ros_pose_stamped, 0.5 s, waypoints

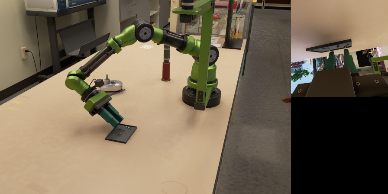R 245 365 36, -80 8 -59, -10 -99 0, 24. Camera -180 1260 576, 30 -86 -41, -94 -33 0
pose: {position: {x: 0.2451, y: 0.3654, z: 0.0359}, orientation: {x: -0.890, y: 0.046, z: 0.452, w: 0.021}}
gripper: {position: 0.0236}

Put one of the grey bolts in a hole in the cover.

pose: {position: {x: 0.2376, y: 0.3663, z: 0.0211}, orientation: {x: -0.891, y: 0.041, z: 0.452, w: 0.019}}
gripper: {position: 0.0147}
